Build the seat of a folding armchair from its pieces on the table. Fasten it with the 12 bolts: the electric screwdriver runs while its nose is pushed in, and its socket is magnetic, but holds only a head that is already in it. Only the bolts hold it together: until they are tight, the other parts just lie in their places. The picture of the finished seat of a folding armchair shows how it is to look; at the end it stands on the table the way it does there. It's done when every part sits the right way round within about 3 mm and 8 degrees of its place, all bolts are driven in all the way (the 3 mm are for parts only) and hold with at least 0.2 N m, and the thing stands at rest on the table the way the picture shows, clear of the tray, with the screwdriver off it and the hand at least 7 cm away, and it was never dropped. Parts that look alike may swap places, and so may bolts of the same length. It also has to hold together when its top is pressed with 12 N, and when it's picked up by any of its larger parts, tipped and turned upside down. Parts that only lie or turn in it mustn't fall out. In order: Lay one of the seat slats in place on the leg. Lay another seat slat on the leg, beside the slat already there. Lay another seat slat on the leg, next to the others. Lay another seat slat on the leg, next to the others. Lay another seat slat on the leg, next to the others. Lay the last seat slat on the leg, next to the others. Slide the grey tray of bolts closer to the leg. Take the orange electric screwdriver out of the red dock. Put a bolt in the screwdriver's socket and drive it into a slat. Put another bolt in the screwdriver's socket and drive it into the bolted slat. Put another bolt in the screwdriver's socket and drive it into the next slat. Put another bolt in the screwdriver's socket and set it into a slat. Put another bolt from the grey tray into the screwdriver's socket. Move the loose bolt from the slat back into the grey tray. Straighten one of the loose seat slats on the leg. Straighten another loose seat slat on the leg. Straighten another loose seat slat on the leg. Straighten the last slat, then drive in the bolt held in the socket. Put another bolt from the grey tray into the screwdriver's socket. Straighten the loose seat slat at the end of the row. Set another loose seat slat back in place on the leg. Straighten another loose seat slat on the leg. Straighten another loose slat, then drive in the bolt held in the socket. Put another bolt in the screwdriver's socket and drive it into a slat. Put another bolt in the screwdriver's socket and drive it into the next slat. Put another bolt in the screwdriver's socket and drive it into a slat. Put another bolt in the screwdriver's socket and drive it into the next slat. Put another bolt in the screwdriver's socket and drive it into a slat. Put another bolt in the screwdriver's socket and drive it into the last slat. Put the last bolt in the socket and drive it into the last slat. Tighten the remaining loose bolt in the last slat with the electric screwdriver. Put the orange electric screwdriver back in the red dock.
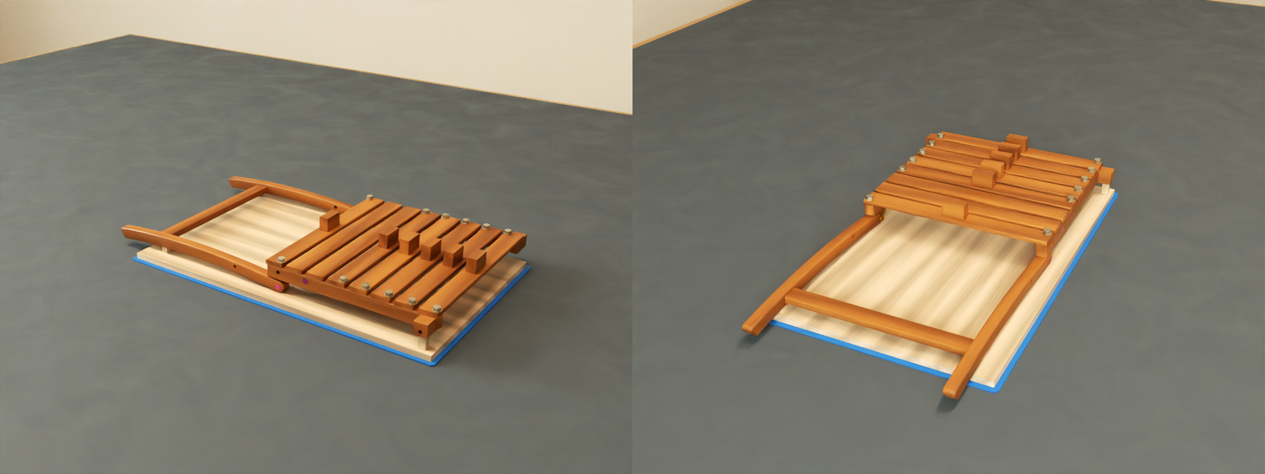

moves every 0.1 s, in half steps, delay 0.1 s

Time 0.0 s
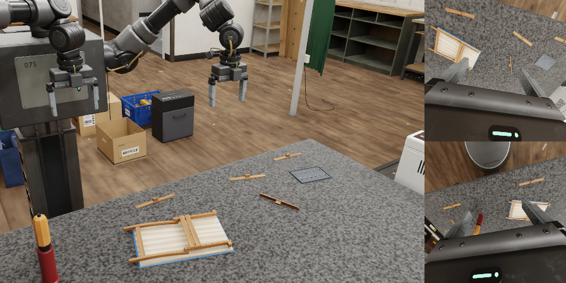C527 R404612524500600500582500557110e364536477 L518612557500600500582500557110e489525613

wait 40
R500500500500500500460
R496504496500504500460
R493510489500512500460e489498493
R488520475500526500460e475492487
R482532460500542500460e464488482
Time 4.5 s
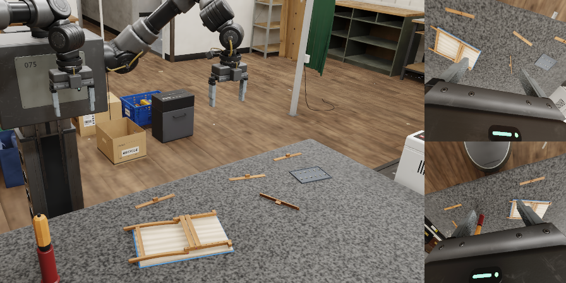C527 R404613522500600500585500552075e362536476 L518612557500600500582500557110e489525613

R478546443500558500468e454490477
R475556433500568500500e457506466
R471562427500574500500
R469562425500574500500
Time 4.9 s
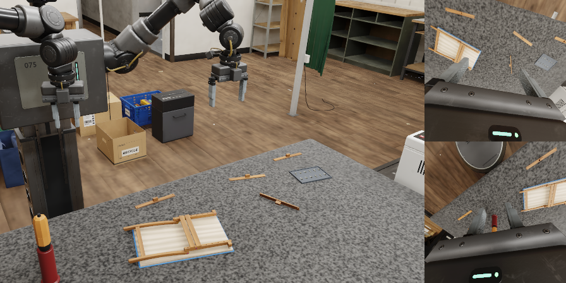C527 R399623511500600499599500513038e354537469 L518612557500600500582500557110e489525613

R468564422500574500500
R467562424500576498500
R465560430498576498500e454546453
R462556434498574500500e455524469
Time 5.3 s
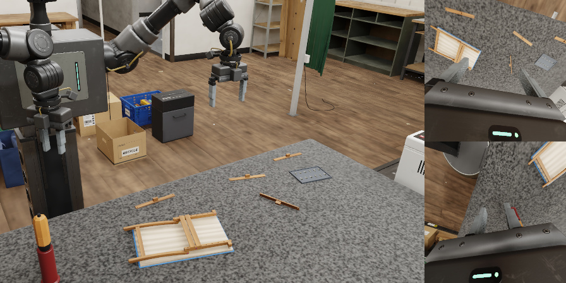C527 R393635496500600500592500461038e346548458 L518612557500600500582500557110e489525613

R458558439500574500500e452520473
R452562441500576500500
R447564444500576500500
R445564444500576500500
